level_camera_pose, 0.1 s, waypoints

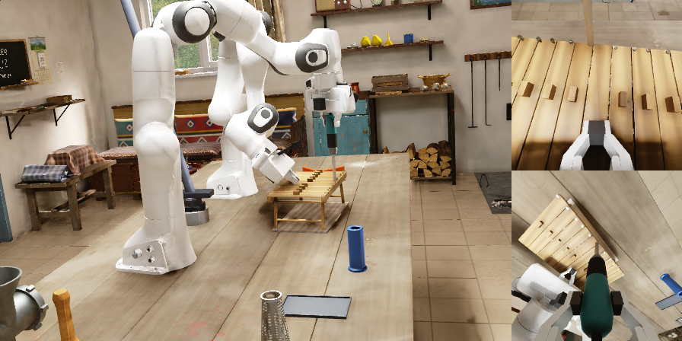R 211 271 1817, 0 100 0, 52 -1 -86, 31. L 85 448 1837, 70 69 -19, -25 -1 -97, 0. Camera 579, -2 22 98, 100 9 0
R553568704500600500552499414031 L521612709570569481475499403000

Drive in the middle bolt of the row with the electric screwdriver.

R553569704499600500552500415000 L521613710570569481475500403000
